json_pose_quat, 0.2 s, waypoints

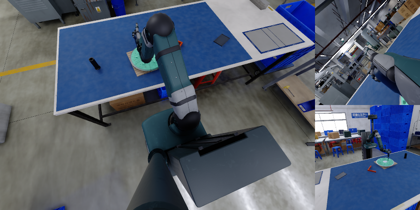R 769 100 216, 74 67 5, 68 -74 -2, 0, tips 66 95 80, 22 46 78, 5 45 79. Base. Camera -8 155 733, 34 -12 -93, -33 -95 0
{"arm": {"position": [0.769, 0.100, 0.216], "rotation": [0.268, -0.644, -0.244, -0.674], "gripper": 0.000, "thumb": [0.066, 0.095, 0.080], "index": [0.022, 0.046, 0.078], "middle": [0.005, 0.045, 0.079]}, "base": [0.000, 0.000, 0.000]}

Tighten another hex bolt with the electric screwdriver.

{"arm": {"position": [0.767, 0.100, 0.220], "rotation": [0.271, -0.640, -0.240, -0.677], "thumb": [0.063, 0.096, 0.080], "index": [0.022, 0.045, 0.072], "middle": [0.005, 0.045, 0.073]}}
